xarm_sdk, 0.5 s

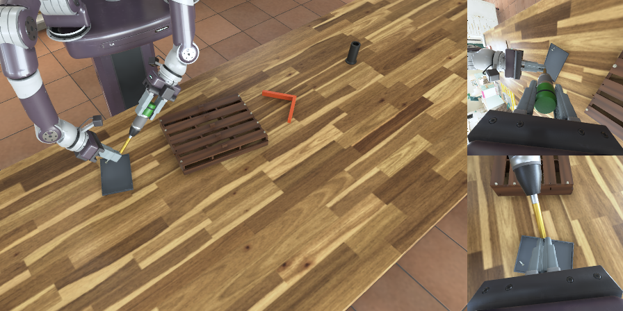R 370 -223 86, 11 60 -79, 99 0 14, 2. L 355 -96 197, 6 -71 -70, 10 71 -70, 33. Base. Camera 1205 -315 1022, -54 34 -77, 52 85 1
right.set_servo_cartesian([369.7, -222.7, 86.0, 170.0, -36.8, 95.8])
right.set_gripper_position(16)
left.set_servo_cartesian([354.9, -95.9, 196.8, -135.1, 6.3, 178.4])
left.set_gripper_position(300)
base.move(0.0, 0.0, 0.0)

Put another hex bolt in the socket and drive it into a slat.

right.set_servo_cartesian([369.3, -220.7, 87.4, 170.0, -37.4, 95.9])
right.set_gripper_position(0)
left.set_servo_cartesian([355.2, -98.4, 195.3, -135.0, 6.3, 178.3])
left.set_gripper_position(0)
base.move(0.0, -0.1, 0.0)
